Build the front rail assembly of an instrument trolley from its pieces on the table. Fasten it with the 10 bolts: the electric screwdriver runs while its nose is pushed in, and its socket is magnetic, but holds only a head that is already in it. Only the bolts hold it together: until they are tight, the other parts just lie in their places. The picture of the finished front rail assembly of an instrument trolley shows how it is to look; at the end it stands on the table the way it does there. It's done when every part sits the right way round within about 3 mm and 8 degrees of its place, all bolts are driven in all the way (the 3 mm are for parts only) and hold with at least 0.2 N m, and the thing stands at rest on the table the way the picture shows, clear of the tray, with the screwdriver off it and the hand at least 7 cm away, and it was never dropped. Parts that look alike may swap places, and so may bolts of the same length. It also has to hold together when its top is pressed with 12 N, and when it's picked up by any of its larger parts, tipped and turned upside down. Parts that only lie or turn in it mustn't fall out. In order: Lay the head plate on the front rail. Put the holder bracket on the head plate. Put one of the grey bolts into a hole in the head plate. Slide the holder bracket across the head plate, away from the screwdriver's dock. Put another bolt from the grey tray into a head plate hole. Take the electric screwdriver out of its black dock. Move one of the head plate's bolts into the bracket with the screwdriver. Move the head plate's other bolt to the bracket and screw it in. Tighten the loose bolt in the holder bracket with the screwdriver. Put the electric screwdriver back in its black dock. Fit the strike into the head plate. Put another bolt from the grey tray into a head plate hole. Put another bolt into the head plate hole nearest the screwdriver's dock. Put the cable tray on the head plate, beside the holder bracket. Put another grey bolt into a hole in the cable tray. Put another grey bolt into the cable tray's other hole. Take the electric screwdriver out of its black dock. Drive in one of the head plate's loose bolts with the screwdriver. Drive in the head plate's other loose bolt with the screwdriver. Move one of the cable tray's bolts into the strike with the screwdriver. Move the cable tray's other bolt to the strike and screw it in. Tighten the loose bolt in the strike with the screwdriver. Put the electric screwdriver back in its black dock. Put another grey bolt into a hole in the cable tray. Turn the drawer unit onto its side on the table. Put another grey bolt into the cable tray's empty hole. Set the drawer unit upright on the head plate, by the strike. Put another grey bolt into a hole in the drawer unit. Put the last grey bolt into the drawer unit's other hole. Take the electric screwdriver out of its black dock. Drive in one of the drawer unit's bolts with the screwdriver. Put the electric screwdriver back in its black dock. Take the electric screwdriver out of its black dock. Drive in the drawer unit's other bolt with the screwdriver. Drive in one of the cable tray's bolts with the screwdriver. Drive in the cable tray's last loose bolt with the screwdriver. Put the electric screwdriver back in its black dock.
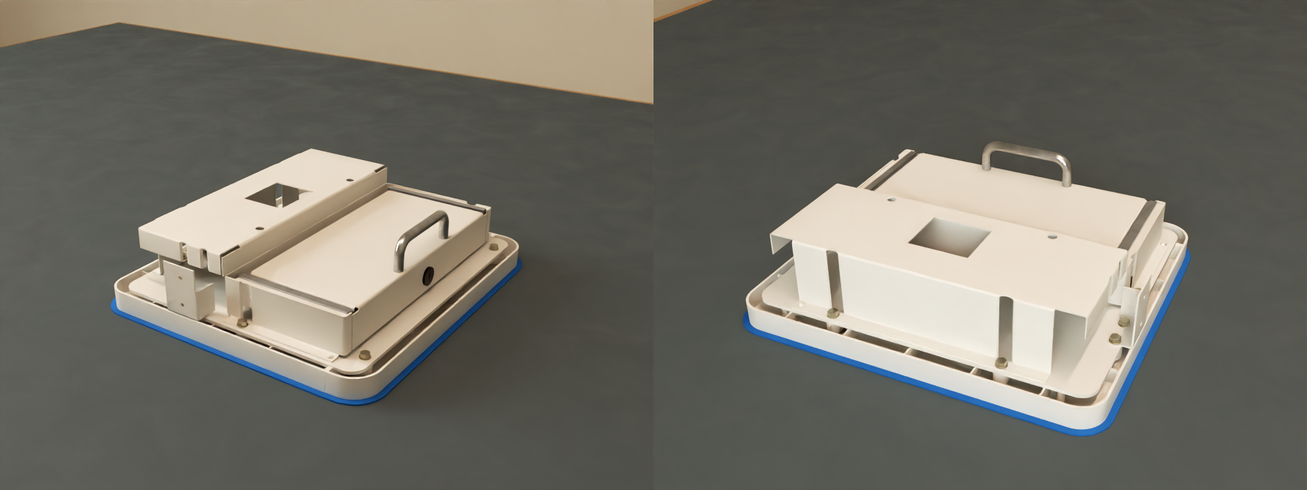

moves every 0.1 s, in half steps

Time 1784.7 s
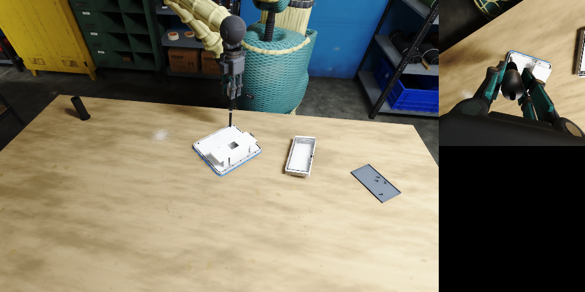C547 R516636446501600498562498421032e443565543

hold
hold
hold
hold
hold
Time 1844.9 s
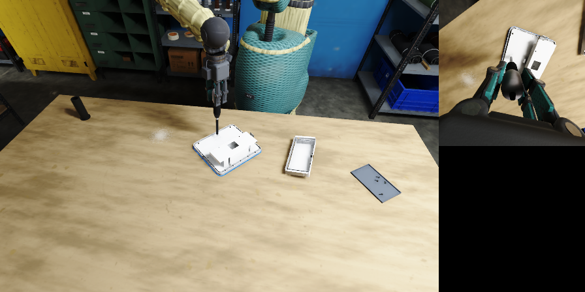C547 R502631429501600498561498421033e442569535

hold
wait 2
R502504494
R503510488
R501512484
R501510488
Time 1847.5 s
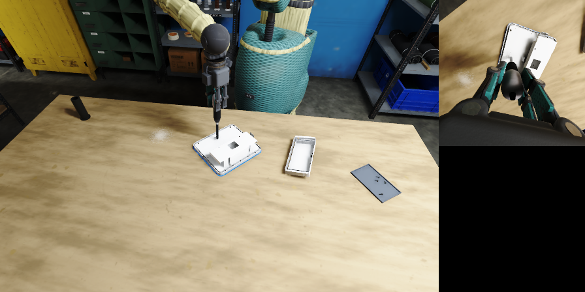C547 R502635426501600498561498421033e442570532

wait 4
R502500500
R502502500
hold
hold
hold
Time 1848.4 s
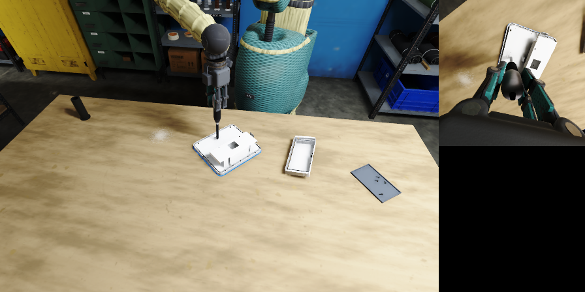C547 R502635426500600498561498421033e442570532

hold
hold
hold
hold
hold
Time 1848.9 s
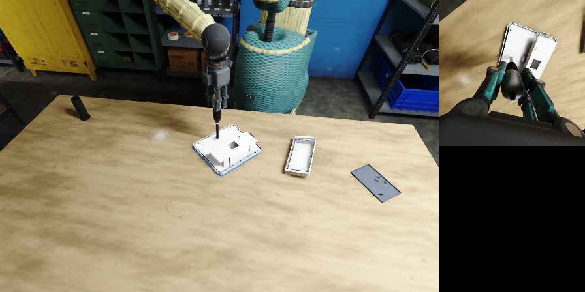C547 R502635426500600498561498421033e442570532

hold
hold
R500496500
R500490500
R498488502
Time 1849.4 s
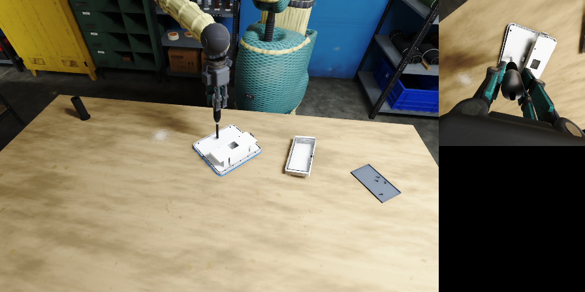C547 R502634426501600498561498421033e442570532

R496494506
R494500506
R494502504
R496500502
hold
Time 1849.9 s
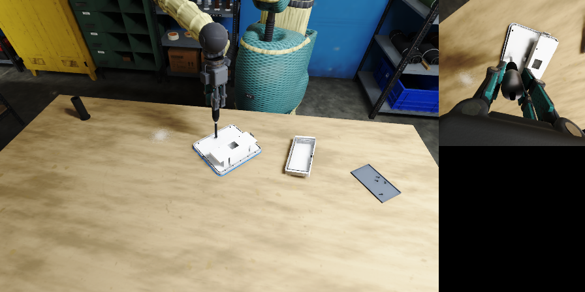C547 R500634427501600498561498421033e441570533

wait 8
R502500502
hold
hold
R500498500
hold
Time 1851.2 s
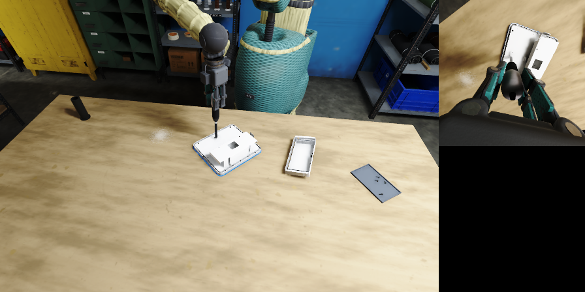C547 R501634427501600498561498421033e441570533

R500500500
hold
hold
hold
hold
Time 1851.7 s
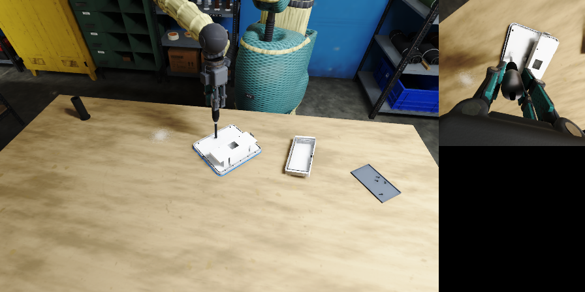C547 R500635427501600498561498421033e441570533

hold
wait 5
R500500500
R500502500
R500502502
R500500502
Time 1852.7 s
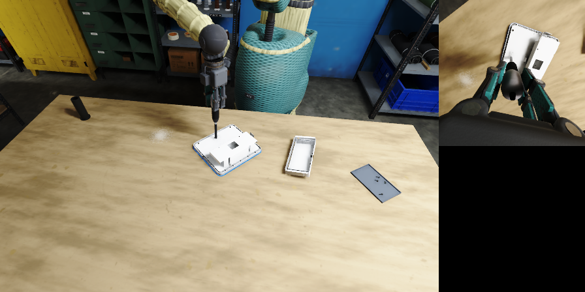C547 R500635428501600498561498421033e441571533

R500500500
hold
hold
hold
hold
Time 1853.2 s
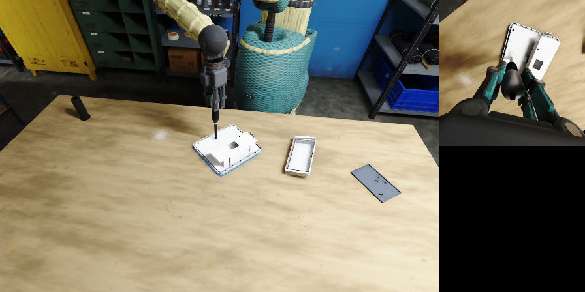C547 R500636427501600498561498421033e441571533

hold
hold
hold
hold
hold
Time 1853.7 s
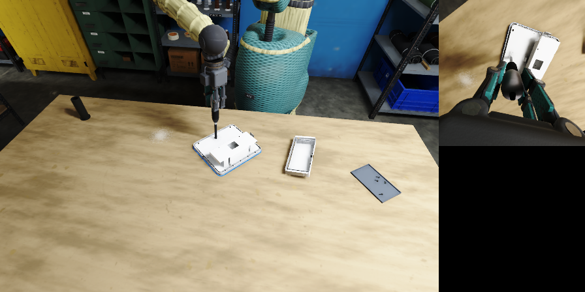C547 R500636427501600498561498421033e441571533

hold
hold
R502502502
R502504502
R500504500
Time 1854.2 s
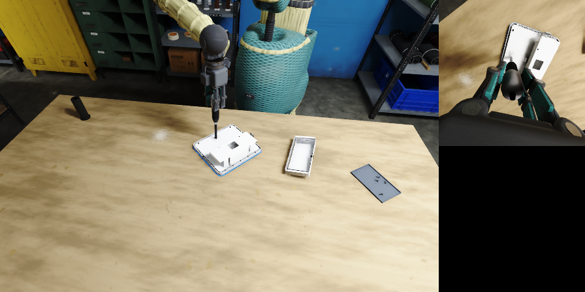C547 R500636428500600498561498421033e441570533

R500506500
R500508500
R500508500
hold
hold
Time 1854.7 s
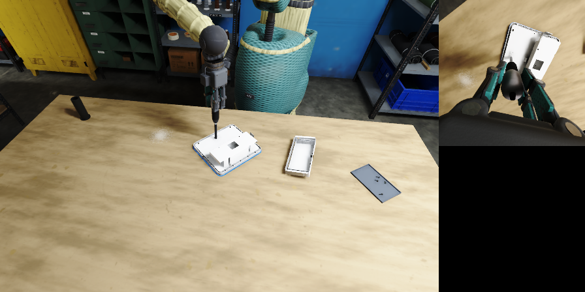C547 R500636428501600498561498421033e441571533

hold
hold
hold
hold
hold
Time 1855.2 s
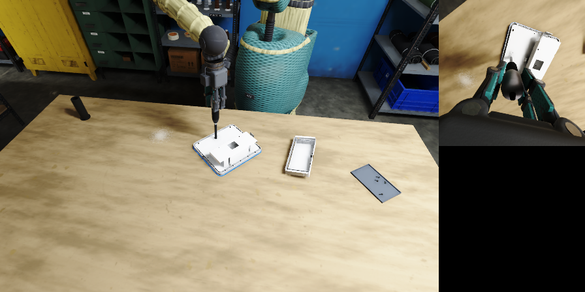C547 R500636428501600498561498421033e441571533

hold
hold
hold
hold
hold
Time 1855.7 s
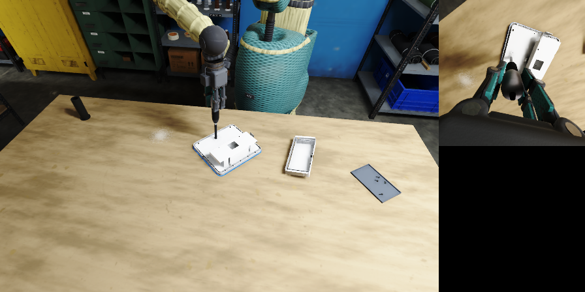C547 R500636428501600498561498421033e441571533

hold
hold
R502492500
R502472498
R502468498
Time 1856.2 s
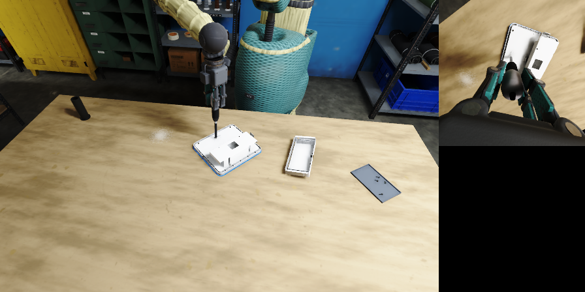C547 R500633427501600498561498421033e442570534

hold
R500496500
hold
hold
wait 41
R502490498
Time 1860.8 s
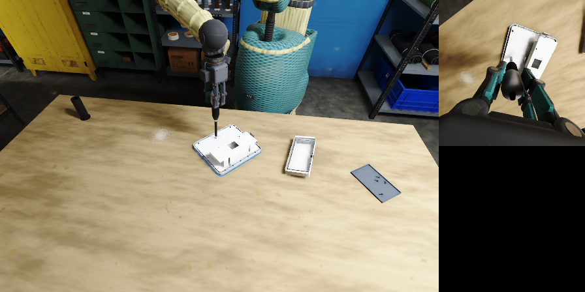C547 R500632427501600498561498421033e442570534

R502476498e502500498
R506456490
R511438476
R522438453
R533456429502500502500
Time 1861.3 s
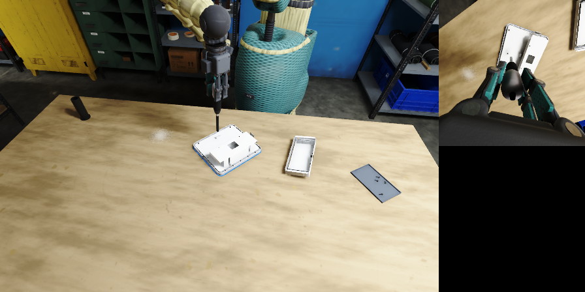C547 R503620422501600498561498421032e448568530

R540480412
R545496404e560514411
R544508408500500502500
R540522412
R536538426
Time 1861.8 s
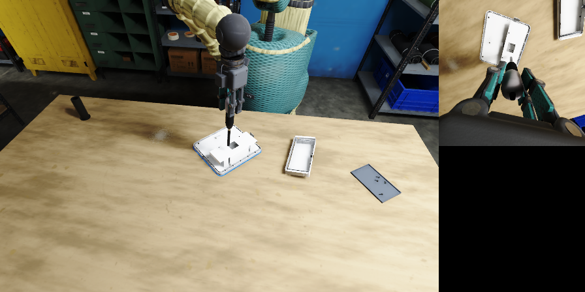C547 R514620397500600501561501421033e465571506

R522554451
R511554476e501522472
R504542492
R500524500500502500500
R498510502
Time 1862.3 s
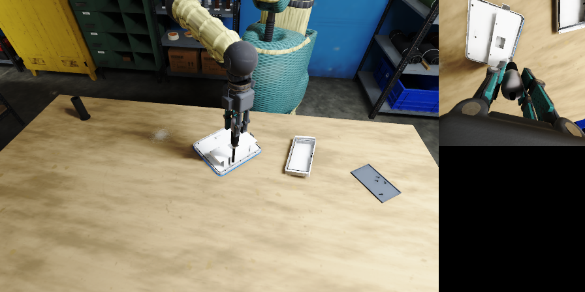C547 R518632390499600500561500420033e467576499

hold
hold
hold
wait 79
R502502504
R502510510
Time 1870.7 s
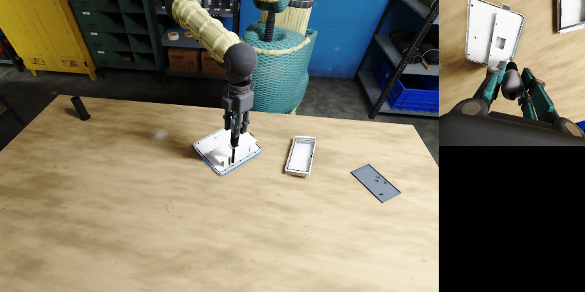C547 R518633391499600500560501420033e467576499

R500514510
R498514506
R500512502
R502506500
hold
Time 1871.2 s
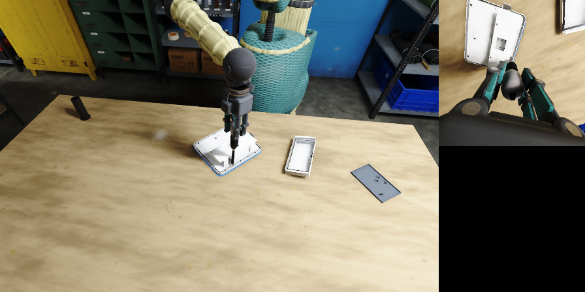C547 R518637392499600500560501420033e465576500

R500498500
R500498500
R500498500
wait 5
R502500500
R504502498
